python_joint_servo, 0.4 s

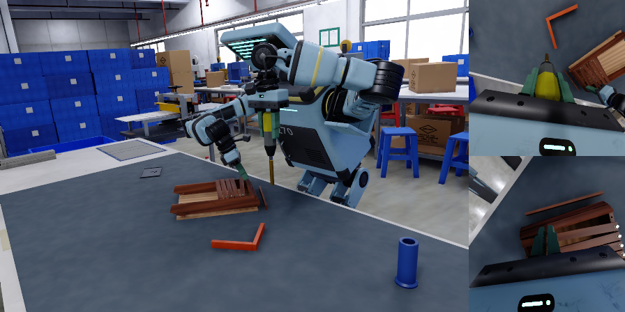R joints 106 24 -82 108 -80 83 -61, 374 -7 82, -35 25 -90, 59 81 -1, 5. L joints 147 51 -93 98 109 -105 55, 497 286 310, 0 0 -100, 9 -100 0, 33. Torso joints 354. Base. Camera 1129 1002 513, -56 -79 -27, -80 59 -8
right.servo_j([1.842, 0.416, -1.432, 1.887, -1.399, 1.456, -1.071])
right.gripper.move(0.005)
left.servo_j([2.573, 0.882, -1.622, 1.705, 1.909, -1.833, 0.955])
left.gripper.move(0.033)
torso.move(0.354)
base.move(0.000, 0.000, 0.000)

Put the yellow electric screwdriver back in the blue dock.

right.servo_j([1.844, 0.407, -1.428, 1.882, -1.397, 1.455, -1.065])
right.gripper.move(0.007)
left.servo_j([2.602, 1.087, -1.634, 1.700, 1.852, -1.908, 0.752])
left.gripper.move(0.000)
torso.move(0.352)
